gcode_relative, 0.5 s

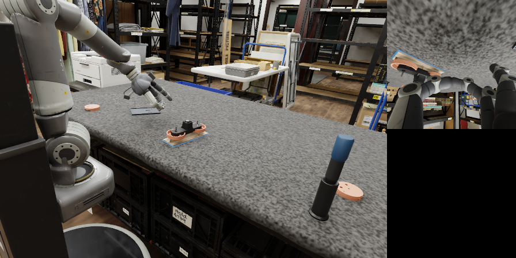R 502 23 88, 43 -51 -75, 77 64 1, 0, tips 0 -11 158, 30 95 176, 0 8 160, -30 95 176. Base. Camera -236 -680 427, 75 53 -40, 60 -80 7

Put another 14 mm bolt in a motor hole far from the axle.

G91 G1 X-11.2 Y-21.9 Z0.9 A0.0 B0.0 C-5.8 S0.0
